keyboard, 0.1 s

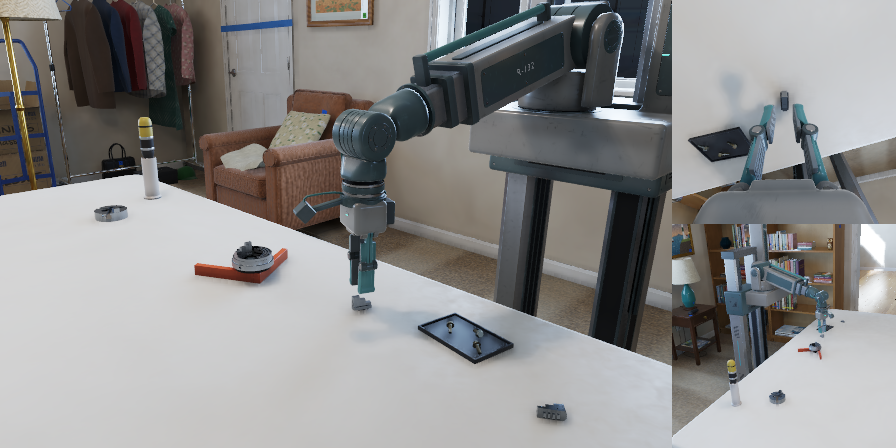R 41 352 796, 0 100 0, -34 0 94, 22. Base. Camera 405, 0 31 95, 100 0 0

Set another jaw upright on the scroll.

> f6
